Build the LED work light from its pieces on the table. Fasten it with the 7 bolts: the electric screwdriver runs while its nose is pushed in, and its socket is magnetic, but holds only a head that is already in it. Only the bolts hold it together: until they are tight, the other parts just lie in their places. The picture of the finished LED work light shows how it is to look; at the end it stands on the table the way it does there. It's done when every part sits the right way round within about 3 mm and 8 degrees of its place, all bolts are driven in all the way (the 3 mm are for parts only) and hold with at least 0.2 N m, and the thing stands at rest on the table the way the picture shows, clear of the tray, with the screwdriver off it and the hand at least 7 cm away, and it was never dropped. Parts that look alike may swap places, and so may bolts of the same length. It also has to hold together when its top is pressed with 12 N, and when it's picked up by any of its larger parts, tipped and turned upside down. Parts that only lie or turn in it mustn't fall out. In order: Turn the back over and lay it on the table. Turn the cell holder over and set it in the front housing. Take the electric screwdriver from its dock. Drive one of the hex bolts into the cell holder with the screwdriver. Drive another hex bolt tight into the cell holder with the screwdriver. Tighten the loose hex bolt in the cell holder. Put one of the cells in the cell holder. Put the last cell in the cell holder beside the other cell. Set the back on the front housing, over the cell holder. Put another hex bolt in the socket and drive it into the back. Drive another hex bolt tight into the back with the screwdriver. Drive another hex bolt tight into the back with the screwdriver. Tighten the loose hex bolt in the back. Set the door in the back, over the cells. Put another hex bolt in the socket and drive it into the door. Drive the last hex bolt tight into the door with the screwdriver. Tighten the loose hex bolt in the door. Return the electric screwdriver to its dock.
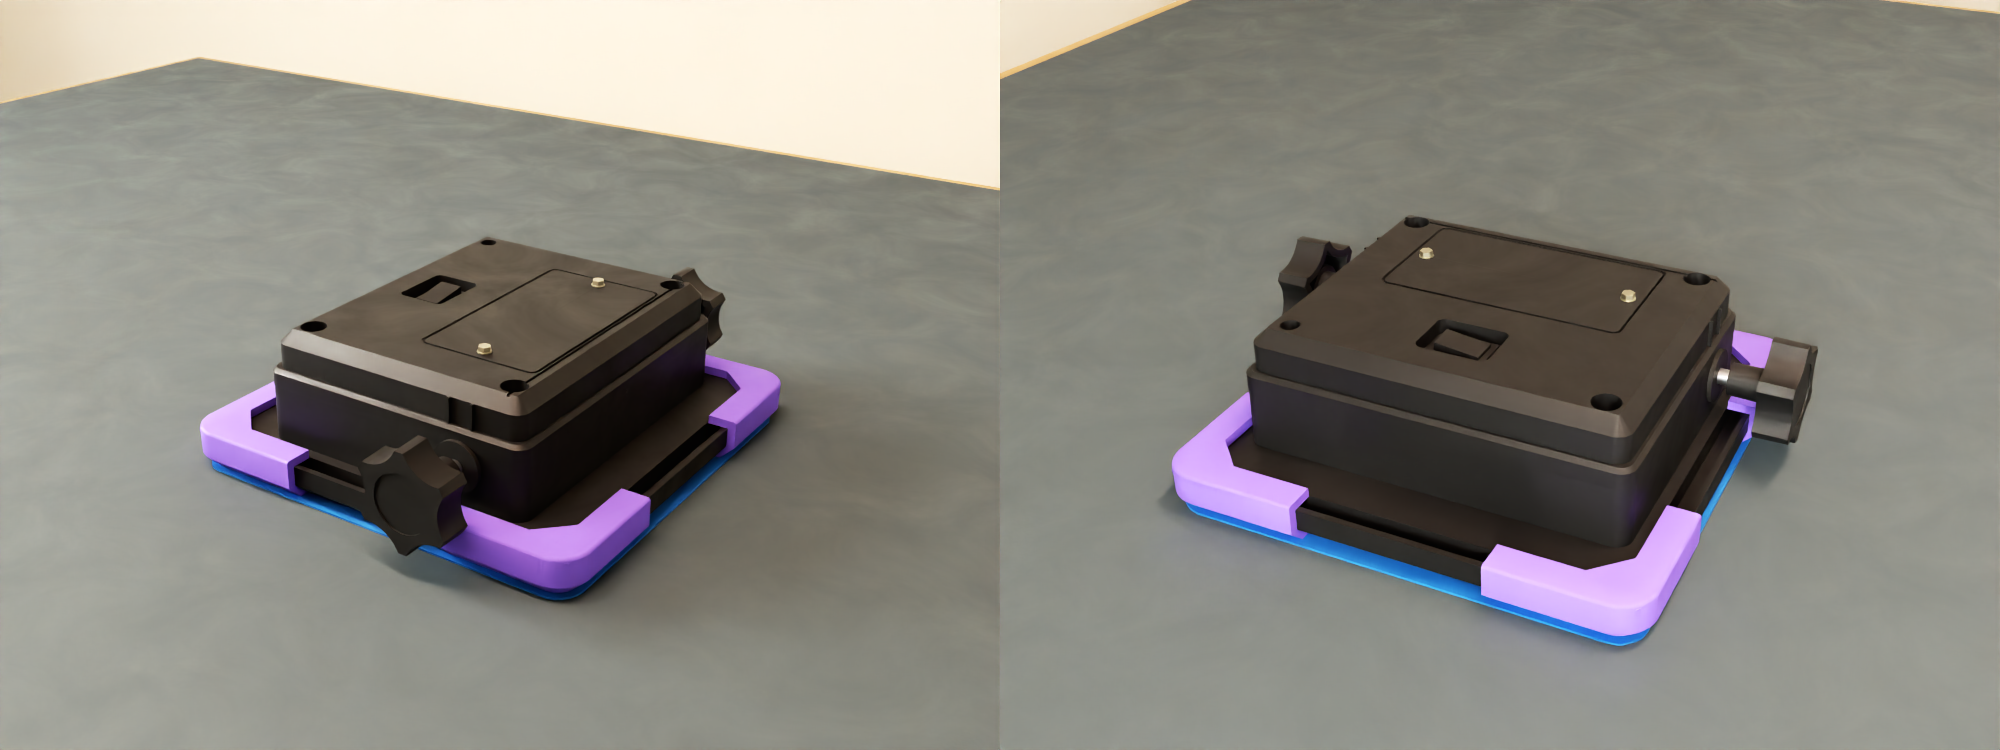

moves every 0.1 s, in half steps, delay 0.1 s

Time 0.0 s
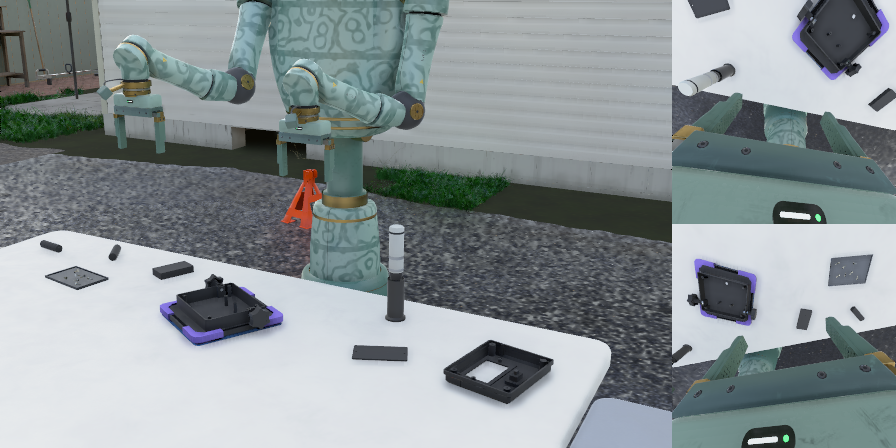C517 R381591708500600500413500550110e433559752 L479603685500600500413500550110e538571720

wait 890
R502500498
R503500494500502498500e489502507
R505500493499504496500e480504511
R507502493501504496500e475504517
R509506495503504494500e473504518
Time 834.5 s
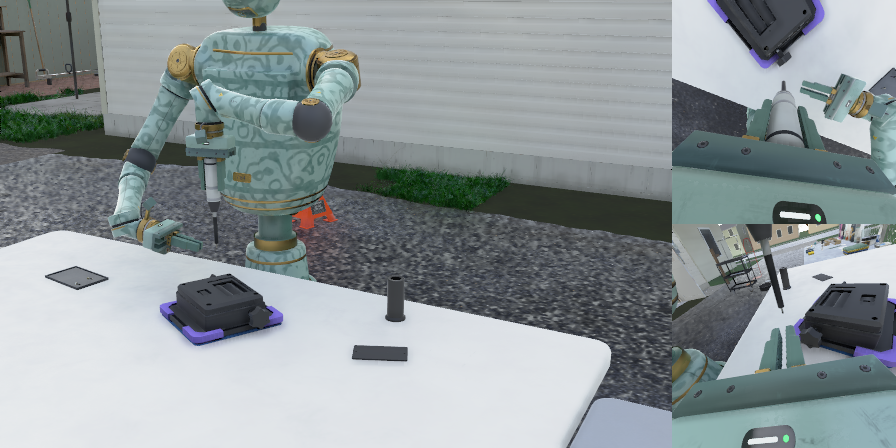C517 R410655718592519466466500406007e353619805 L421617713500600499405501531034e483569677

R453492520531526521500 L521476467500508500500
R433492529544538530500 L535488440500516500500
R420490535551544537500 L543498421500520500500
R418486541553544538500 L548502414500522500500e579520501
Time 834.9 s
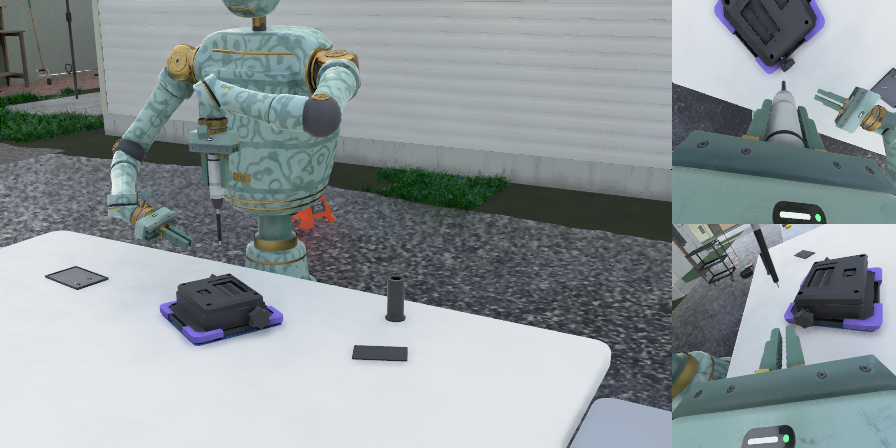C517 R399654723578545456445514418007e338607816 L426614704500600499408500539034e494568676

R413484544555546538500 L550500414500524500500
R408484550557548538500 L554498415500524500500
R404484551557550540500 L555496413498524500500
R402484553559550541500 L557498411498524500500
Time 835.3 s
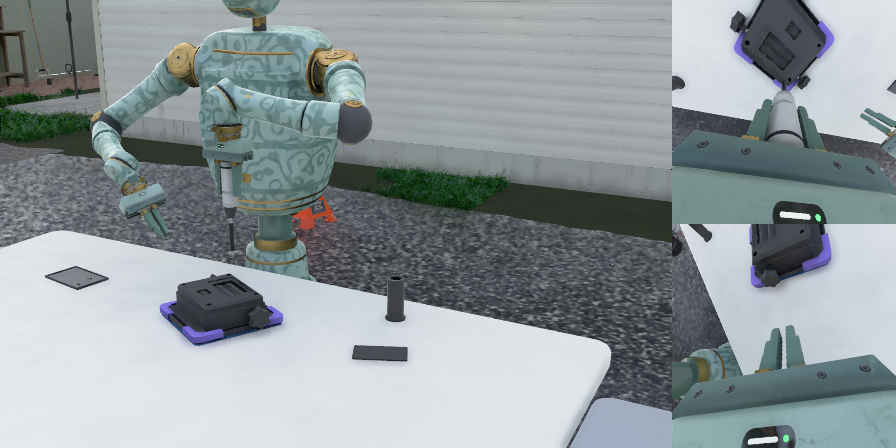C517 R380650733545580460417522450007e326591819 L437614686499600500416500554034e510571677

R402484551557548540500 L555498413498524500500e553512513
R406484550557544540500 L550498418500522500500
R423486544550538535500 L539508435500518500500
R445490531537528525500 L524524459498512500500
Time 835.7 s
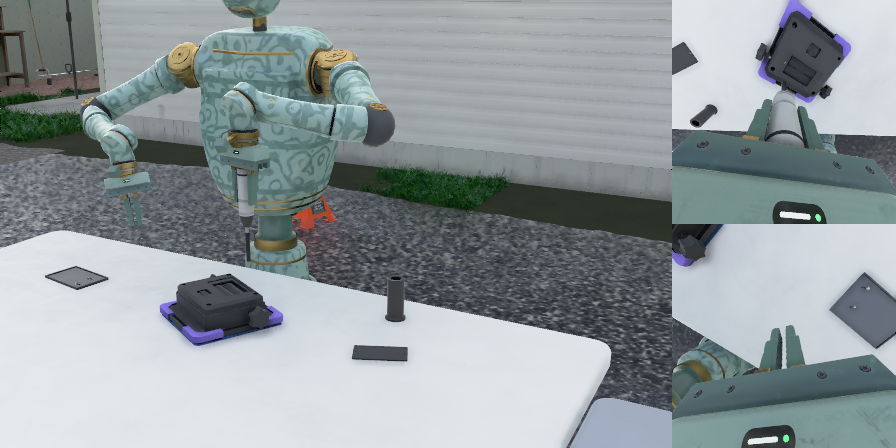C517 R361647743510599486401509488007e322584814 L448614668499600500426499567034e519573680

R469494520522516515500 L513536482
R487498508511506508500 L505536497
L500532500500500500500
L500530500
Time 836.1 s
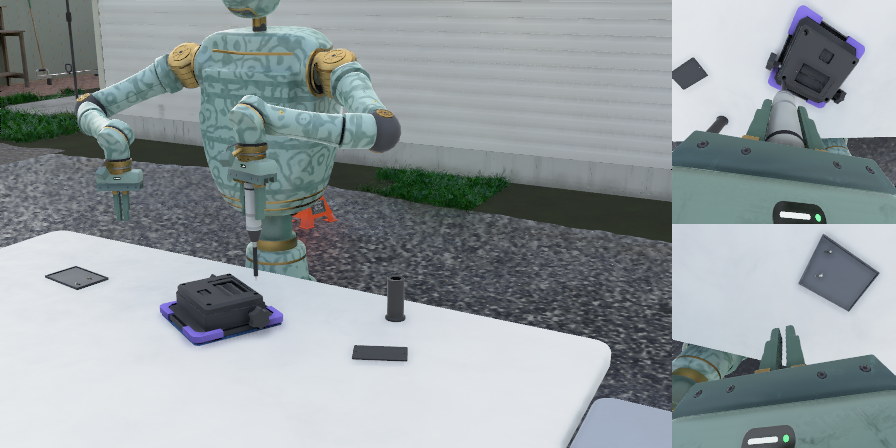C517 R355646746500600499400500499007e321583810 L450622664499600499429500570034e520577682

R500500502 L500520500
hold
L500498502
hold
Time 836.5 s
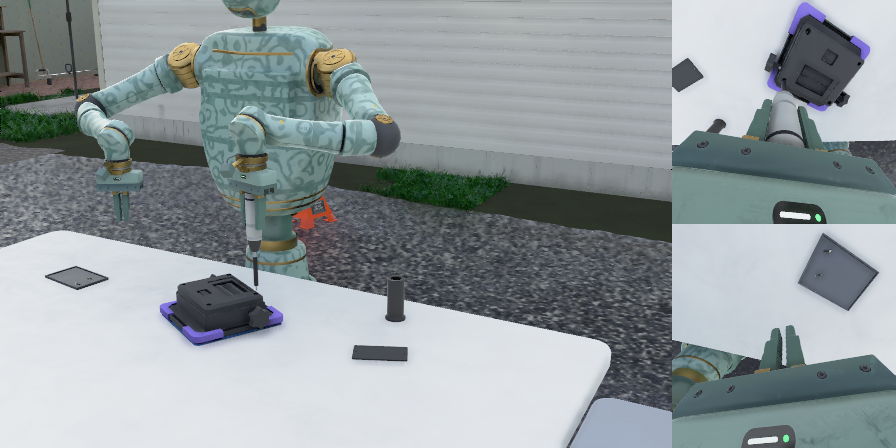C517 R355646747500600500400500499007e321583810 L450626664499600499429500570034e520579682

L500498502
hold
hold
hold
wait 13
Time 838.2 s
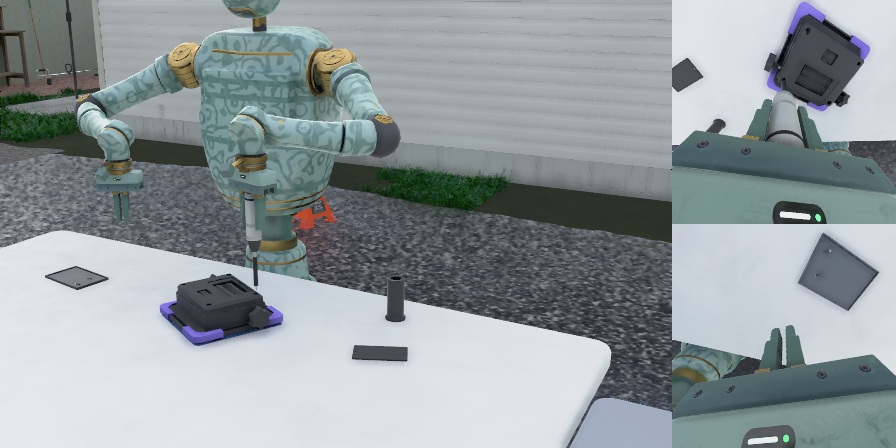C517 R355646747500600500400500499007e321583810 L450626664499600499429500570034e520579682

hold
hold
hold
hold
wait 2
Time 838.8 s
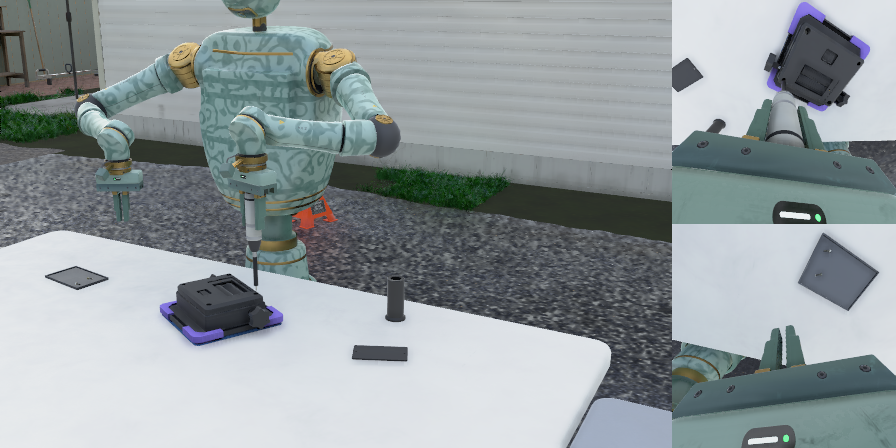C517 R355646747500600500400500499007e321583810 L450626664499600499429500570034e520579682

hold
hold
hold
hold
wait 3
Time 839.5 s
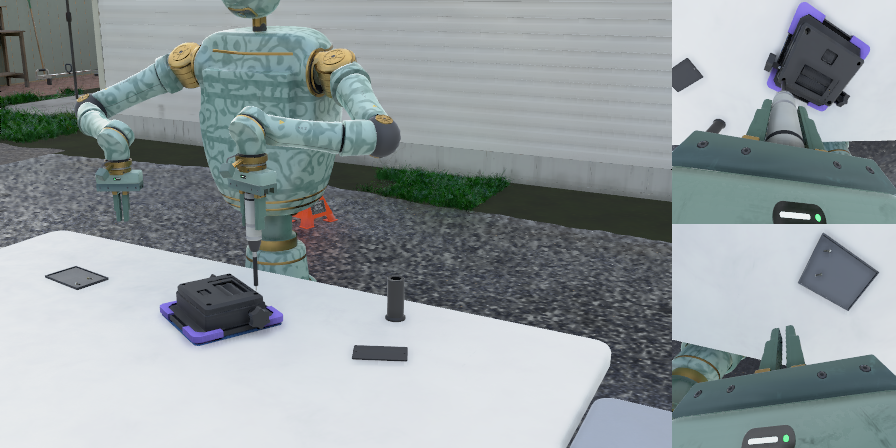C517 R355646747500600500400500499007e321583810 L450626664499600499429500570034e520579682

hold
hold
hold
hold
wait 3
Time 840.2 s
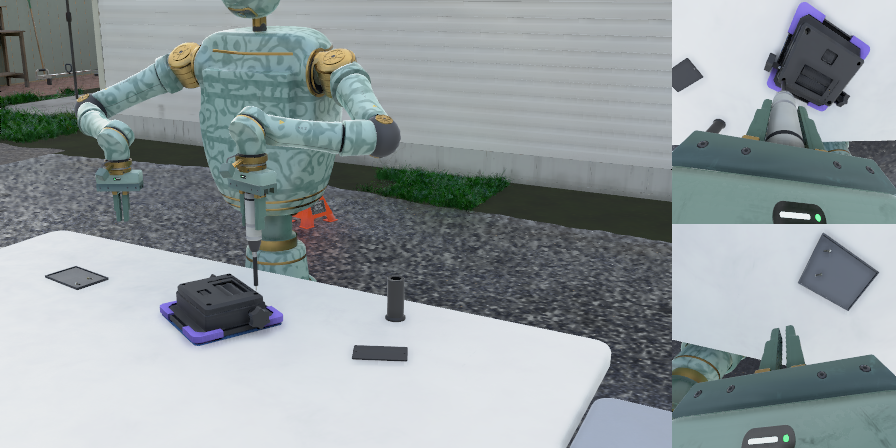C517 R355646747500600500400500499007e321583810 L450626664499600499429500570034e520579682

hold
hold
hold
hold
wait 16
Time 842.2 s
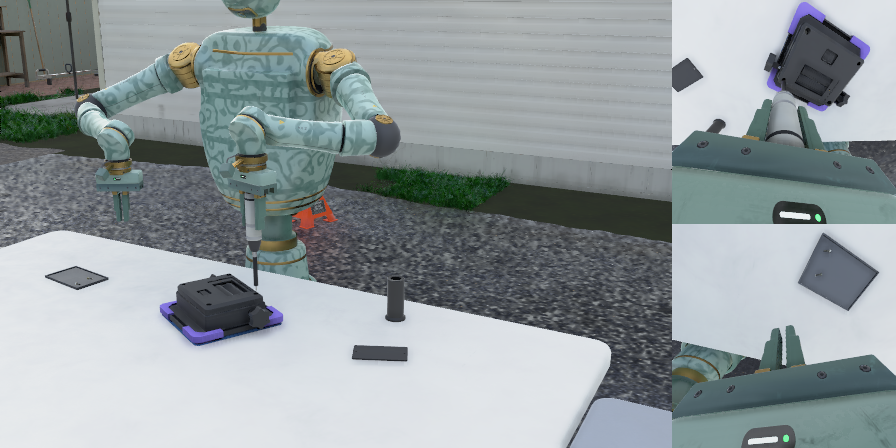C517 R355646747500600500400500499007e321583810 L450626664499600499429500570034e520579682

hold
hold
hold
hold
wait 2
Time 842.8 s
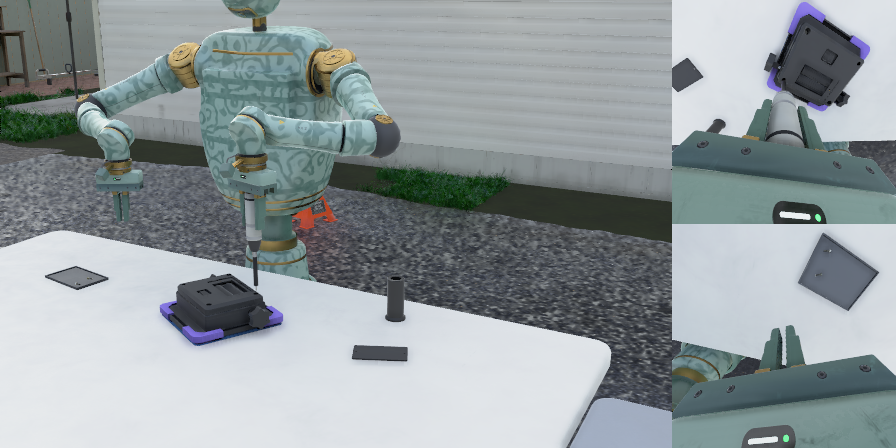C517 R355646747500600500400500499007e321583810 L450626664499600499429500570034e520579682

hold
hold
hold
hold
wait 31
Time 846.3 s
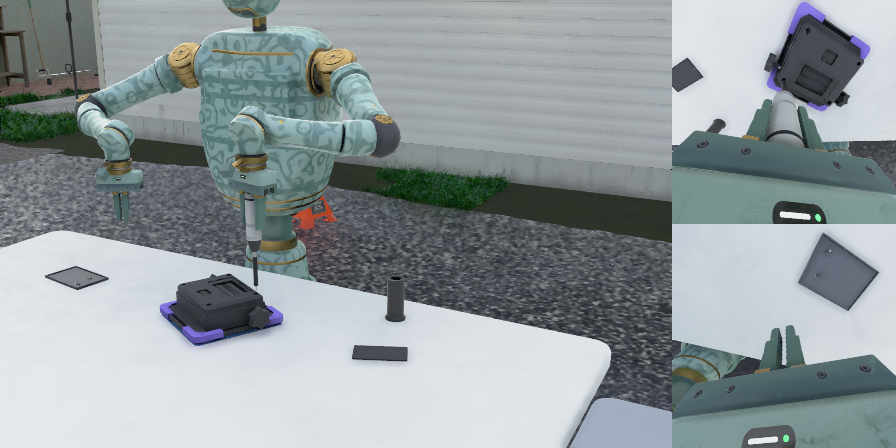C517 R355646747500600500400500499007e321583810 L450626664499600499429500570034e520579682

hold
hold
hold
hold
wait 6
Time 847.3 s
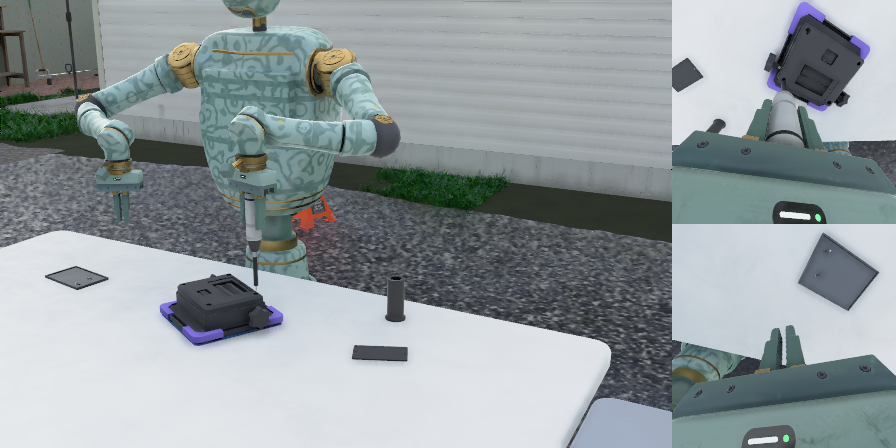C517 R355646747500600500400500499007e321583810 L450626664499600499429500570034e520579682

hold
hold
hold
hold
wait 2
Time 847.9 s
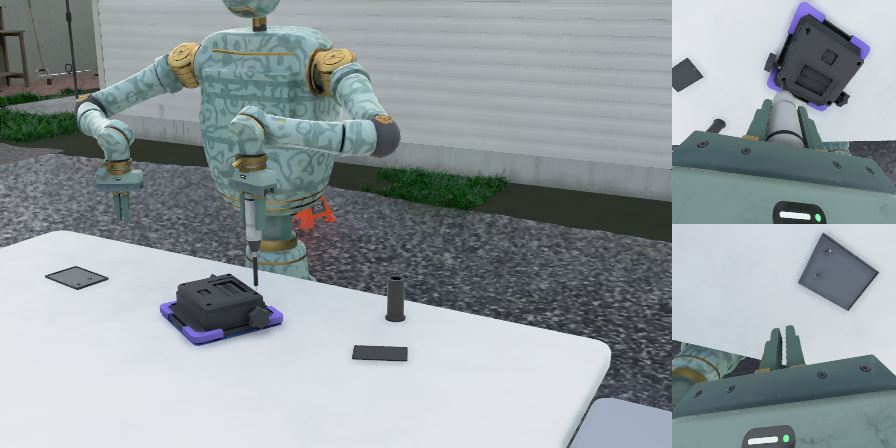C517 R355646747500600500400500499007e321583810 L450626664499600499429500570034e520579682

hold
hold
hold
hold
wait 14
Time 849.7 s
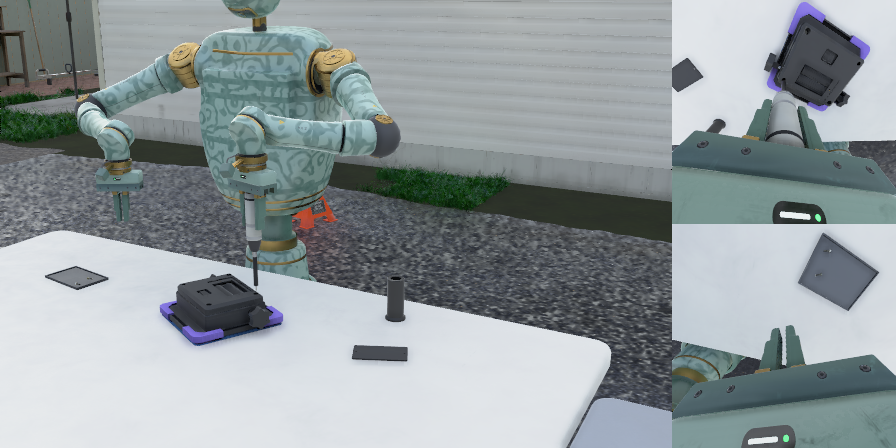C517 R355646747500600500400500499007e321583810 L450626664499600499429500570034e520579682

hold
hold
hold
hold
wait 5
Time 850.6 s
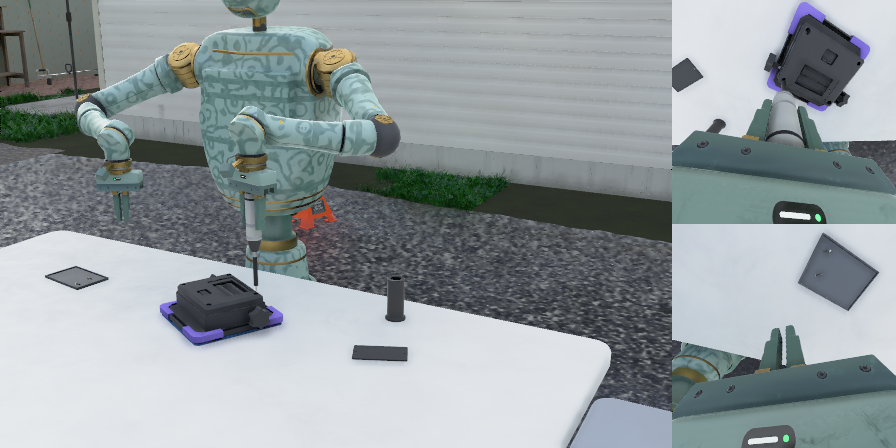C517 R355646747500600500400500499007e321583810 L450626664499600499429500570034e520579682

hold
hold
hold
hold
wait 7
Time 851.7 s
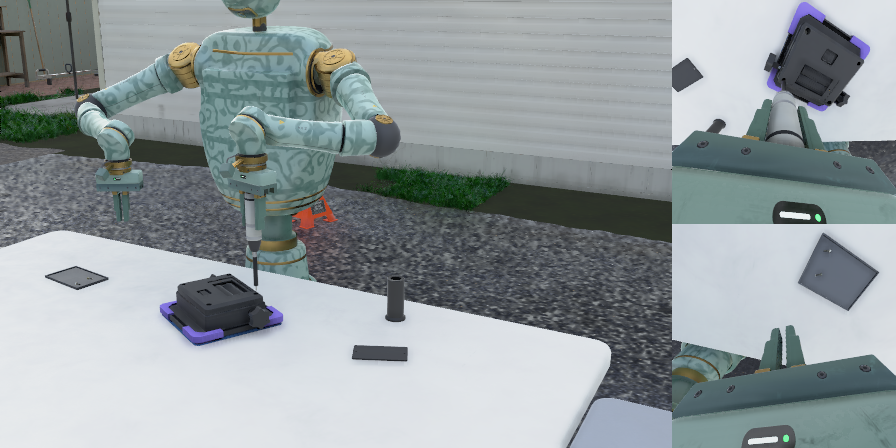C517 R355646747500600500400500499007e321583810 L450626664499600499429500570034e520579682

hold
hold
hold
hold
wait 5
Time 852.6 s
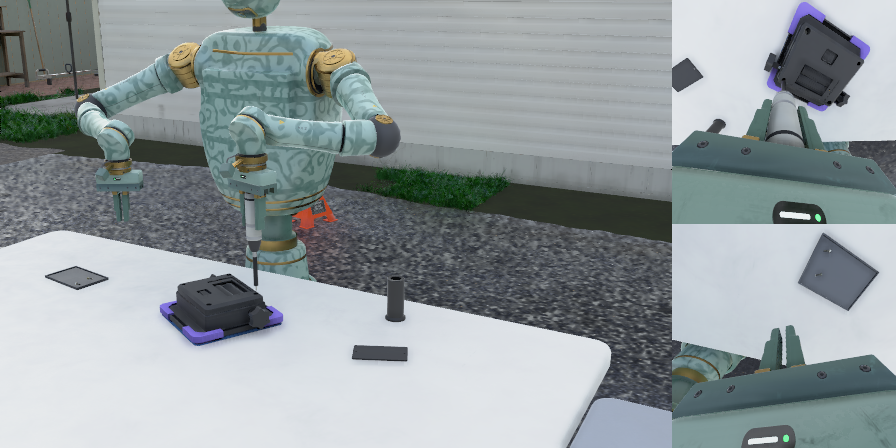C517 R355646747500600500400500499007e321583810 L450626664499600499429500570034e520579682

hold
hold
hold
hold
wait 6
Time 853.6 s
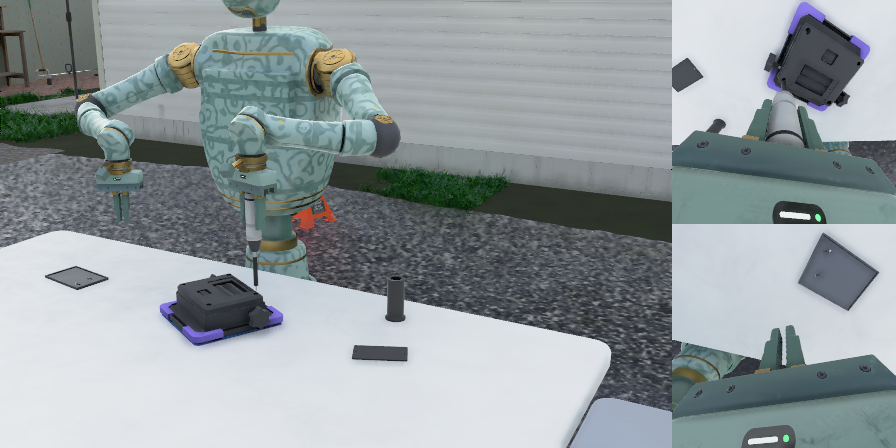C517 R355646747500600500400500499007e321583810 L450626664499600499429500570034e520579682

hold
hold
hold
hold
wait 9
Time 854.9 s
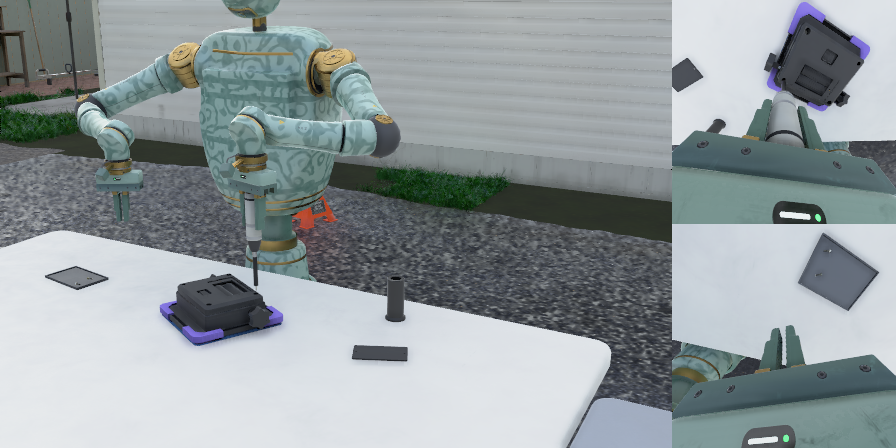C517 R355646747500600500400500499007e321583810 L450626664499600499429500570034e520579682

hold
hold
hold
hold
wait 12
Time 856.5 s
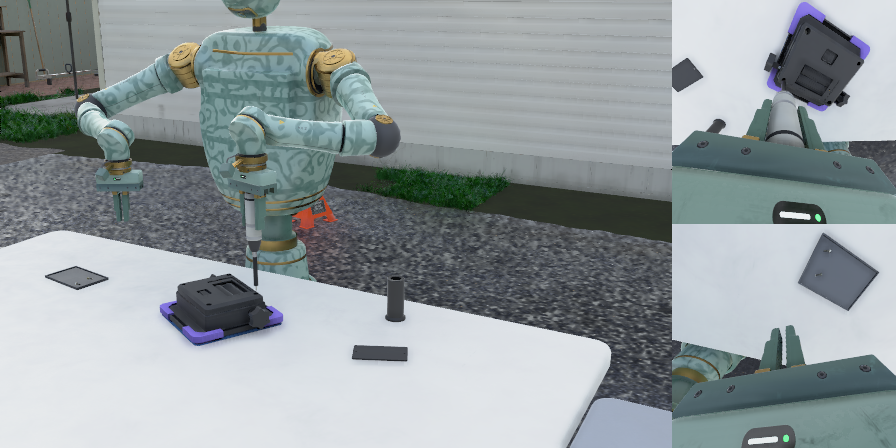C517 R355646747500600500400500499007e321583810 L450626664499600499429500570034e520579682

hold
hold
hold
hold
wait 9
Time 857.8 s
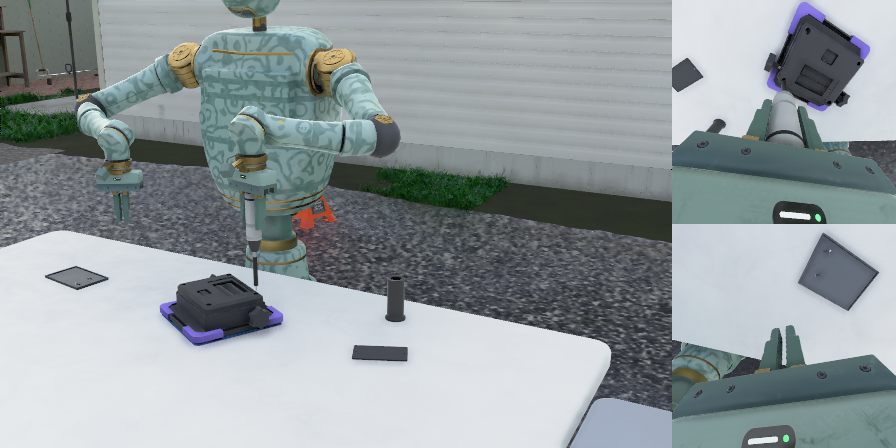C517 R355646747500600500400500499007e321583810 L450626664499600499429500570034e520579682

hold
hold
hold
hold
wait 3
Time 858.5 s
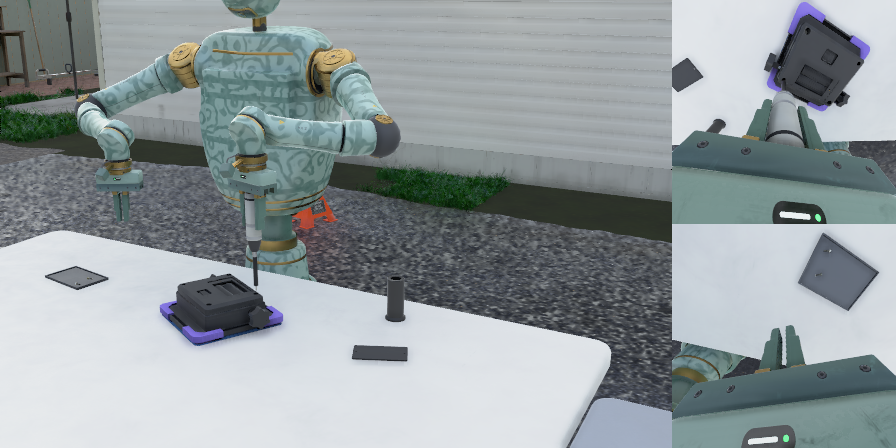C517 R355646747500600500400500499007e321583810 L450626664499600499429500570034e520579682

hold
hold
hold
hold
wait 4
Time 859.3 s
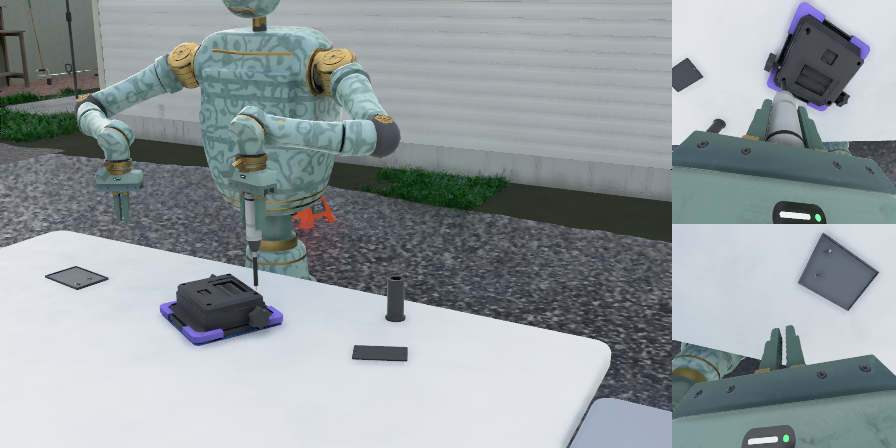C517 R355646747500600500400500499007e321583810 L450626664499600499429500570034e520579682

hold
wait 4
L500504502
L500512502
L500518500
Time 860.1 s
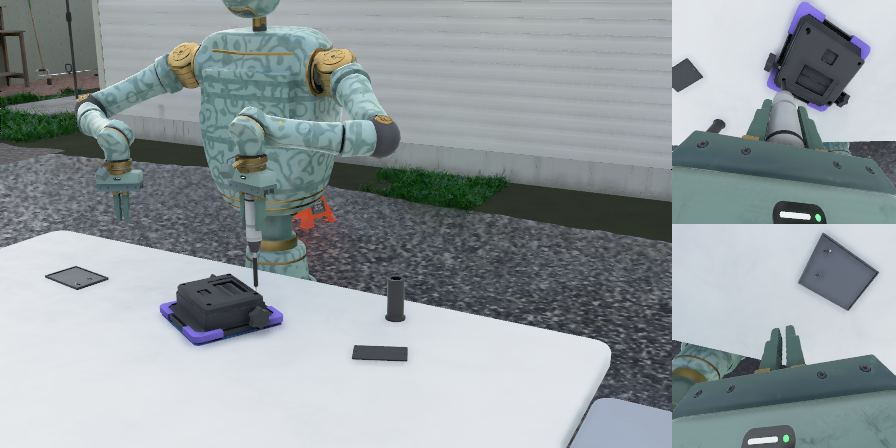C517 R355646747500600500400500499007e321583810 L450627664499600499429500570034e520580683

L500516500
L500512500
L500508502
L500506502
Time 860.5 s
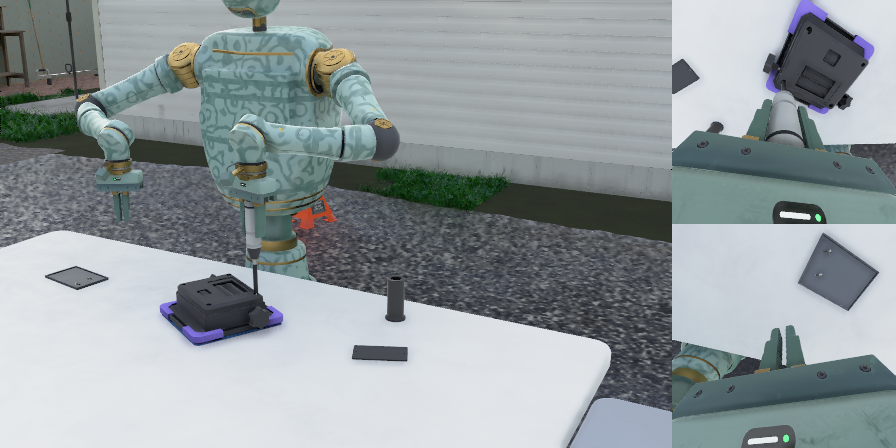C517 R355646747500600500400500499007e321583810 L450631664499600499429500570034e520582683

L500504500
L500502500
hold
hold
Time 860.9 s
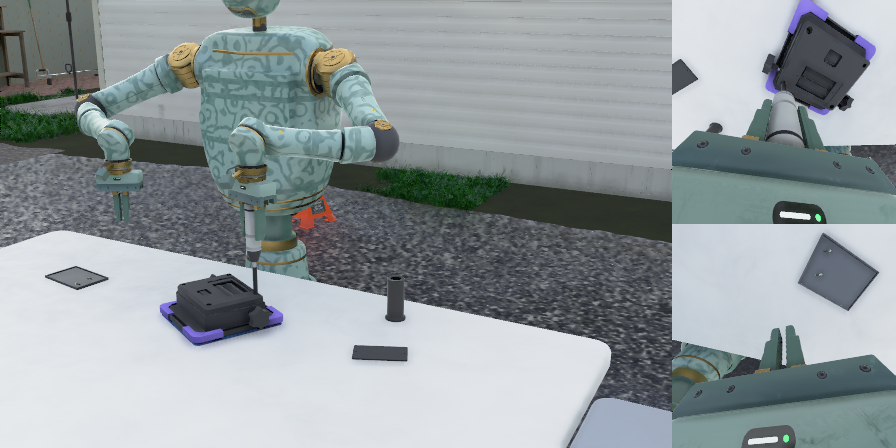C517 R355646747500600500400500499007e321583810 L450632664499600499429500570034e520582684

hold
hold
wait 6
L500498500
L500504500
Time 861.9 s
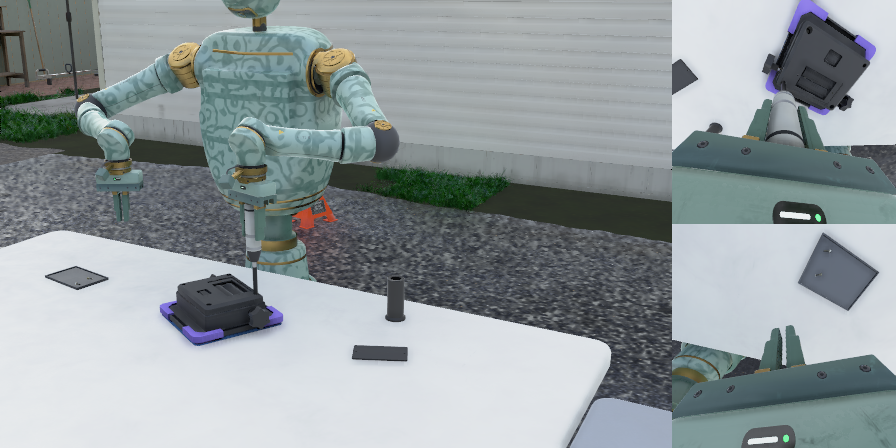C517 R355646747500600500400500499007e321583810 L450632664499600499429500570034e520582684

L500510502
L500508502
L500504502
L500502502
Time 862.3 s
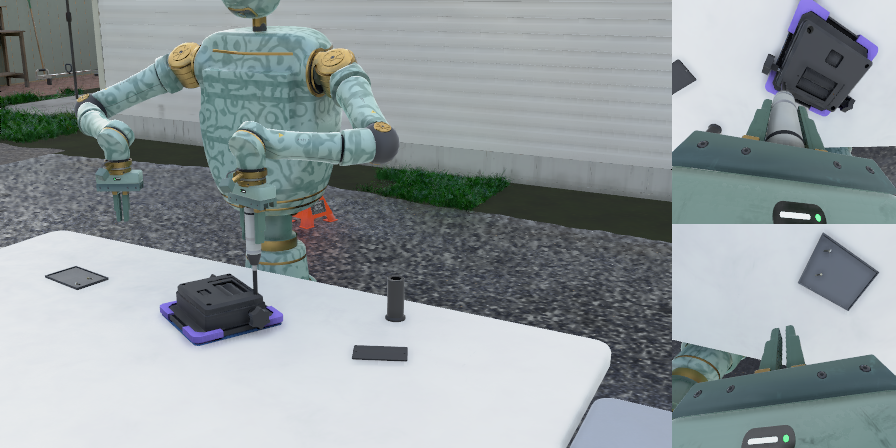C517 R355646747500600500400500499007e321583810 L450634664499600499429500570034e520583684

L500502502
hold
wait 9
L500498502
L500500502
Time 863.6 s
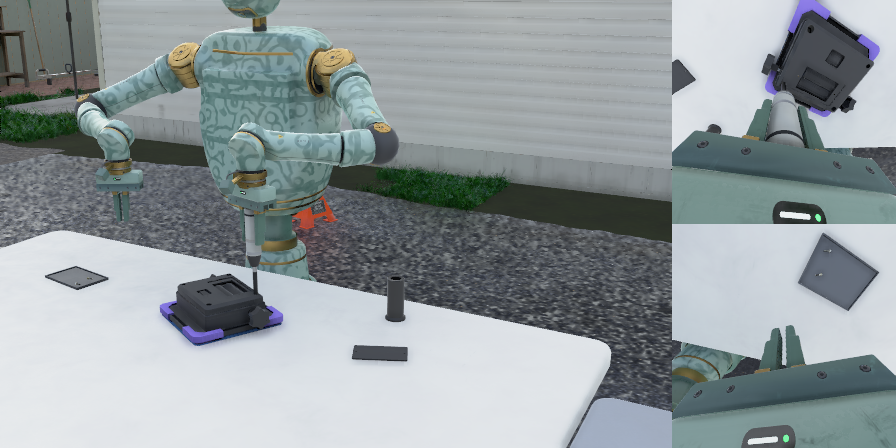C517 R355646747500600500400500499007e321583810 L450635664499600499429500570034e520584684

L500502502
L502506502
L502508502
L502508502
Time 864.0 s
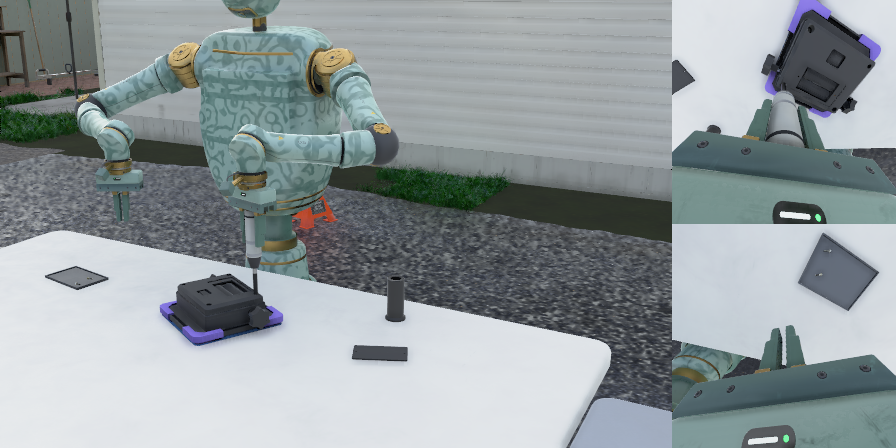C517 R355646747500600500400500499007e321583810 L450636664499600499429500570034e520584684

L502510502
L500510502
hold
hold
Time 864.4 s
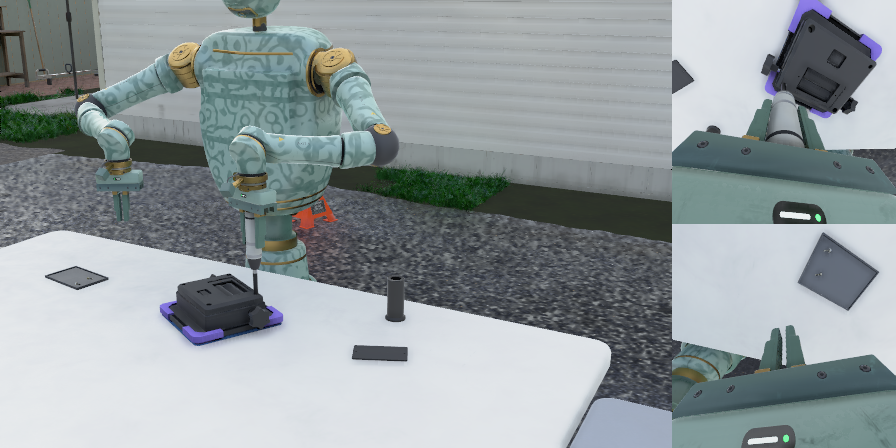C517 R355646747500600500400500499007e321583810 L450636664499600499429500570034e520585685

L500506502502500502500
hold
hold
hold
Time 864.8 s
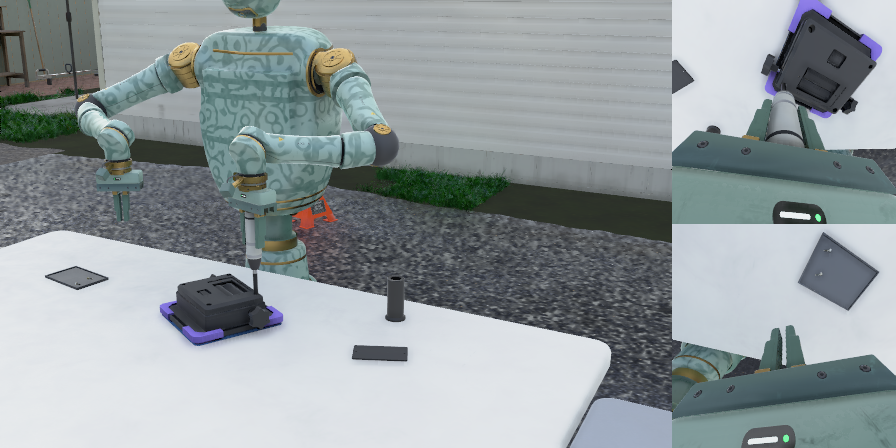C517 R355646747500600500400500499007e321583810 L450636664499600499429500570034e520585685

hold
hold
hold
hold
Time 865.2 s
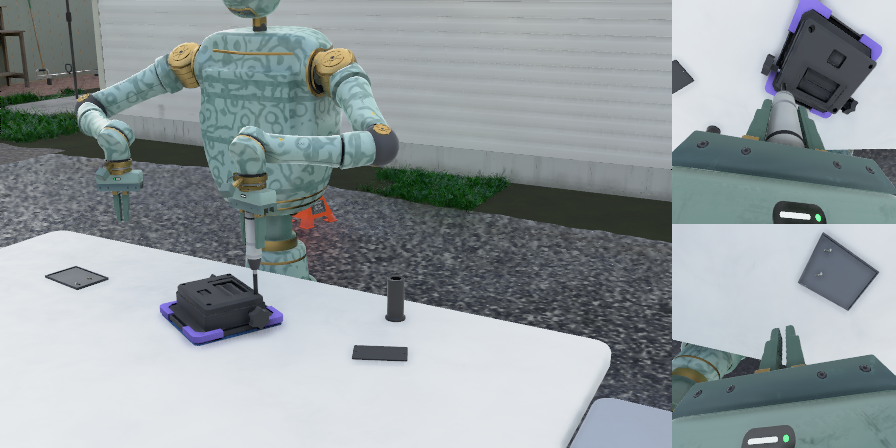C517 R355646747500600500400500499007e321583810 L450636664499600499429500570034e520585685

hold
hold
L500506502
L500508502
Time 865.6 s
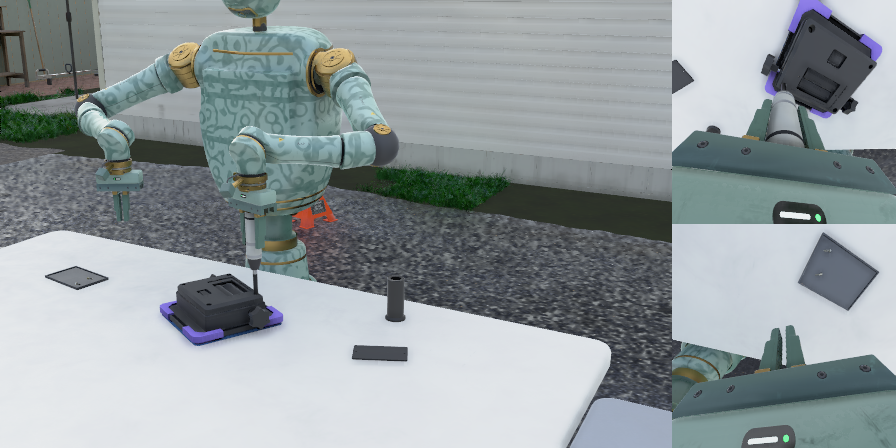C517 R355646747500600500400500499007e321583810 L450637664499600499429500570034e520585685

hold
L500508502
hold
L500508502
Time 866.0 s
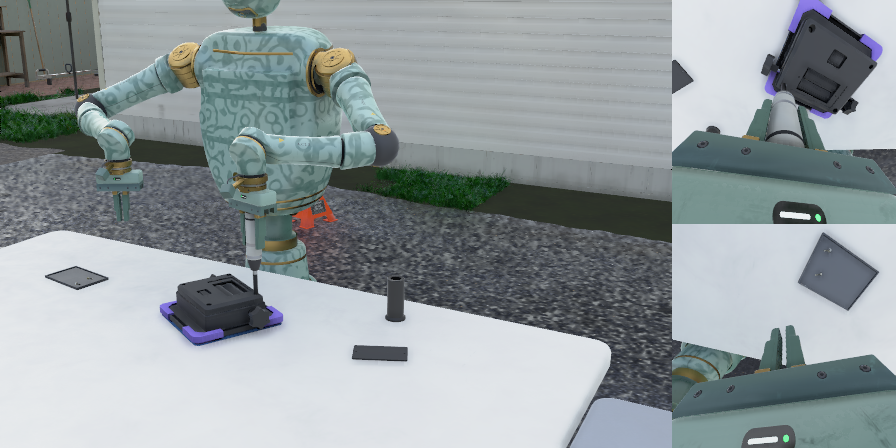C517 R355646747500600500400500499007e321583810 L450637664499600499429500570034e520585685

hold
L499508504
hold
hold
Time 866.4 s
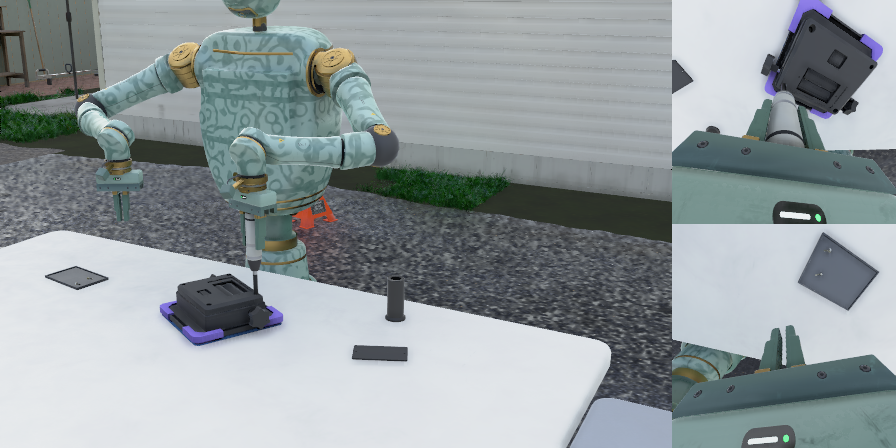C517 R355646747500600500400500499007e321583810 L450637664499600499429500570034e520585685

L500506502
L500506500
hold
hold
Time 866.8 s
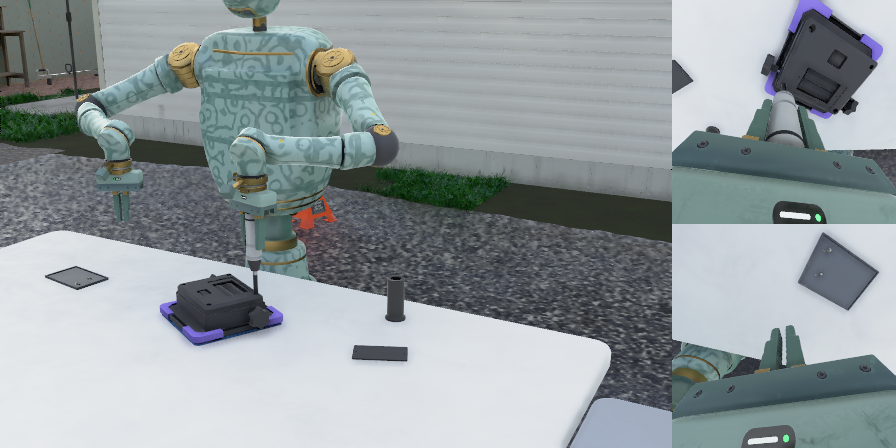C517 R355646747500600500400500499007e321583810 L450637664499600499429500570034e520585685

L500508502
hold
hold
L498508502
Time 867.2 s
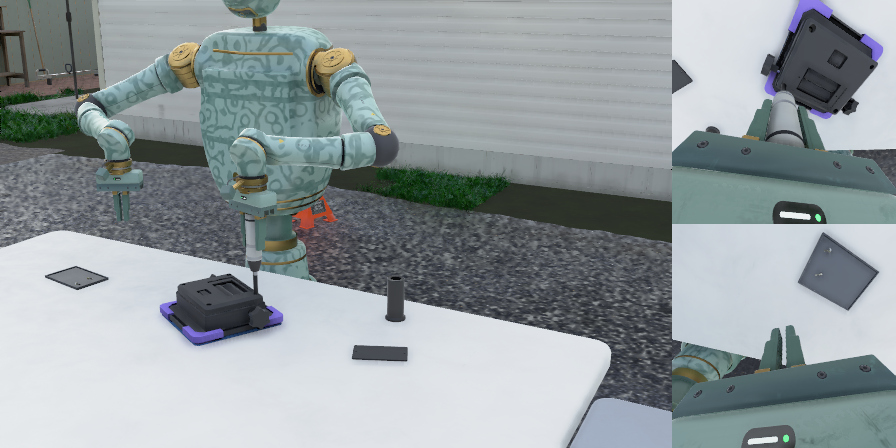C517 R355646747500600500400500499007e321583810 L450637664499600499428500570034e520585685

L497508504
hold
hold
L500508502
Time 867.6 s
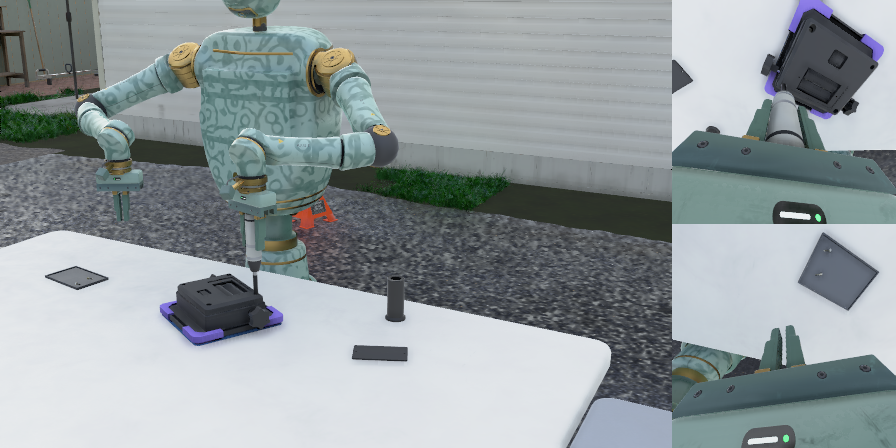C517 R355646747500600500400500499007e321583810 L450638664499600499429500570034e520585685

hold
hold
hold
hold
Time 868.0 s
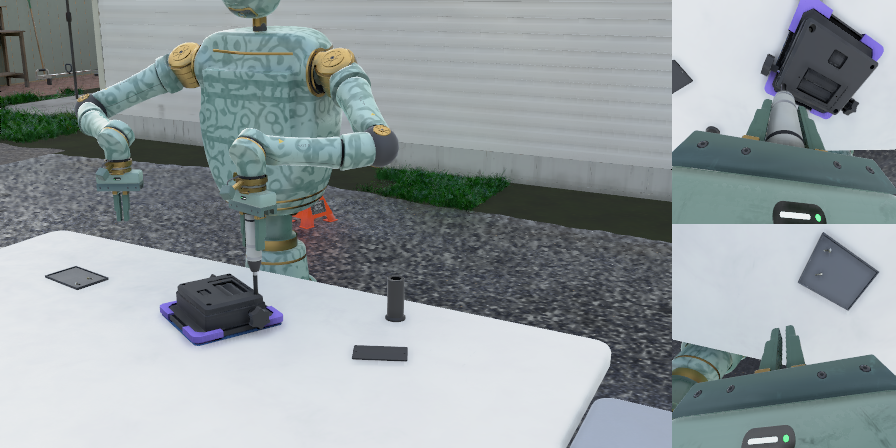C517 R355646747500600500400500499007e321583810 L450638664499600499429500570034e520585685

hold
hold
hold
hold
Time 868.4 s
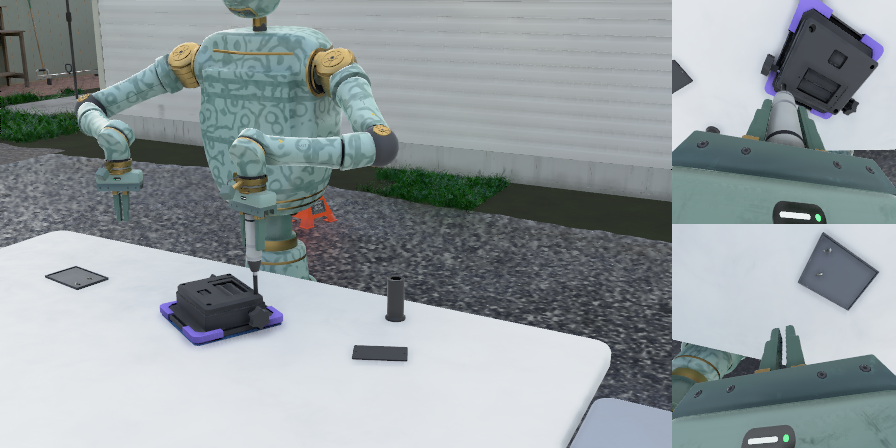C517 R355646747500600500400500499007e321583810 L450638664499600499429500570034e520585685

hold
hold
hold
hold
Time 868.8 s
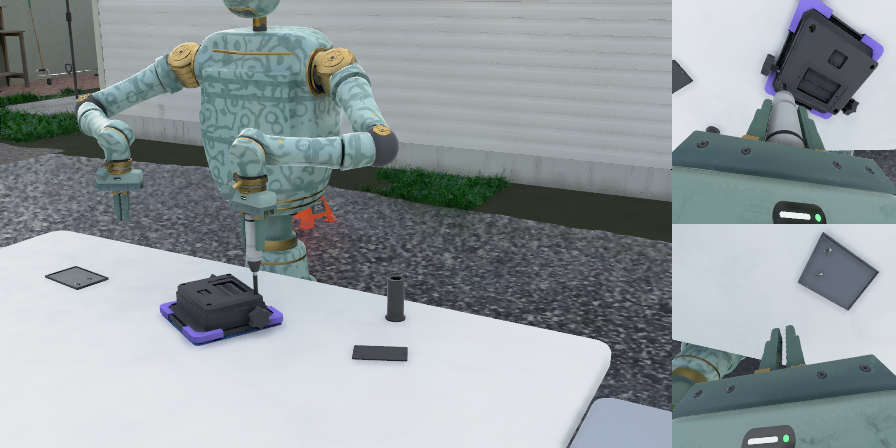C517 R355646747500600500400500499007e321583810 L450638664499600499429500570034e520585685

hold
L500500502
L502490502e502502502
L502472502
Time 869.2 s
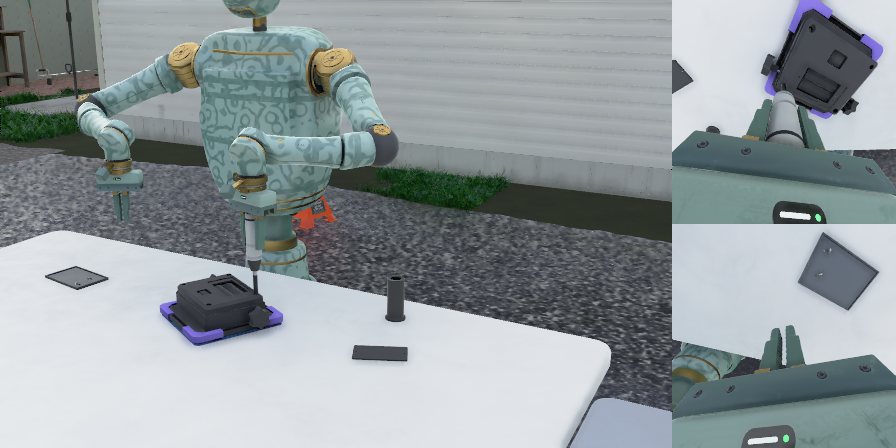C517 R355646747500600500400500499007e321583810 L450637664499600499429500570034e520585685

L500452502
L492440513
L484446530
L468462554
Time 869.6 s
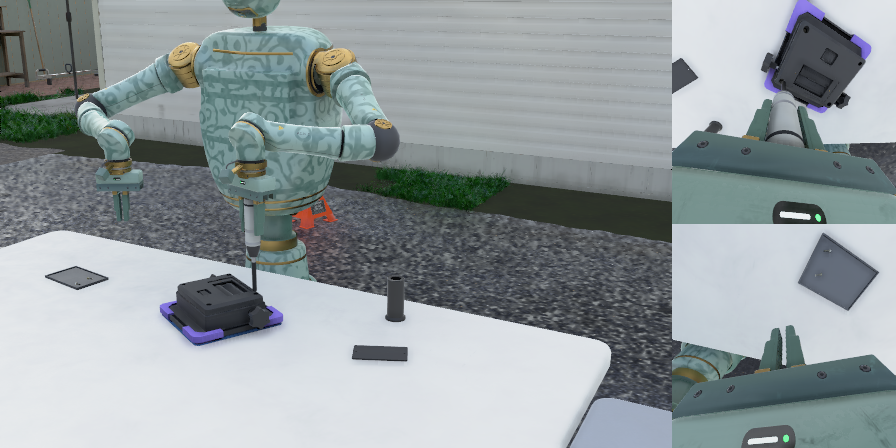C517 R355646747500600500400500499007e321583810 L448627667498600499429499570034e519580683

L455482577
L447494588
L447498590e445510492
L450500582
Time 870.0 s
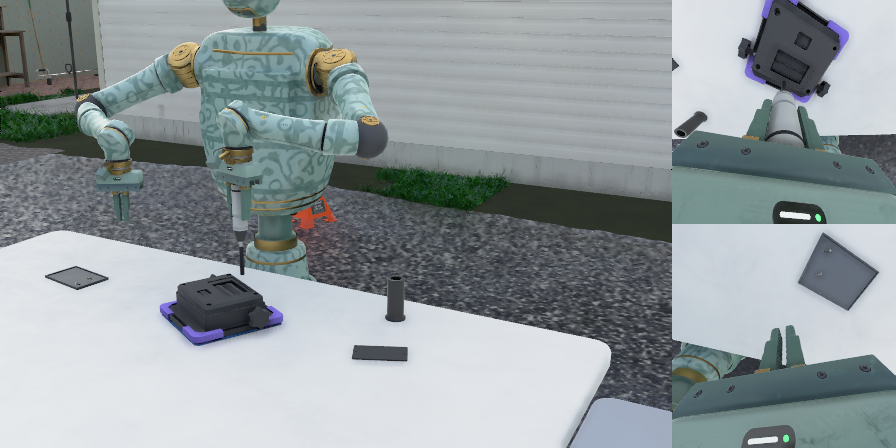C517 R355646747500600500400500499007e321583810 L438625684499600499429500570034e510580680

L456506573
L467512550
L482520526
L495516507
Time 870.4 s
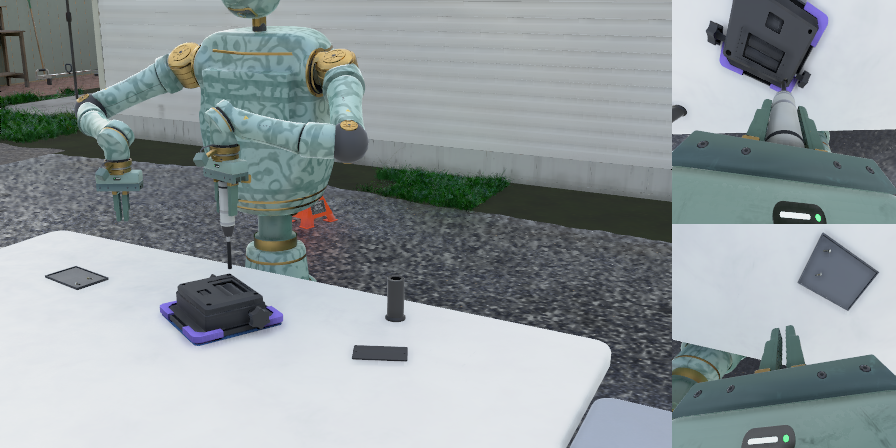C517 R355646747500600500400500499007e321583810 L431628695499600499429500570034e502583680

hold
L500498500
hold
hold
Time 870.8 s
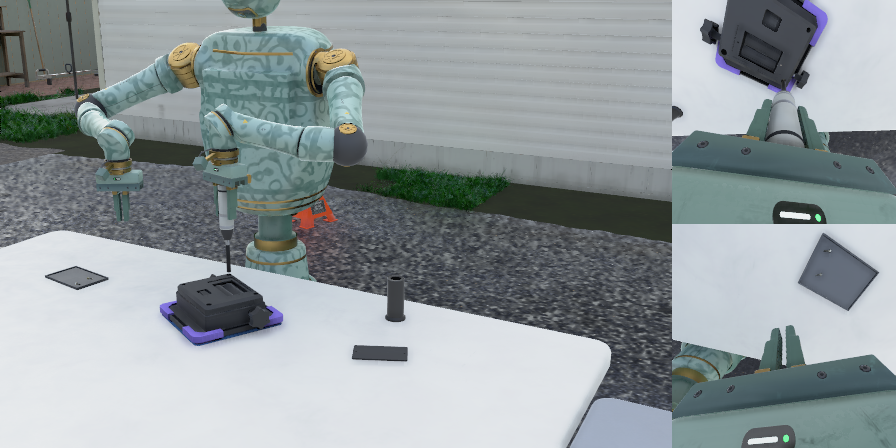C517 R355646747500600500400500499007e321583810 L431629695498600499429499570034e502584681

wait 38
L500500500
L500506498
L500508498
L500508500
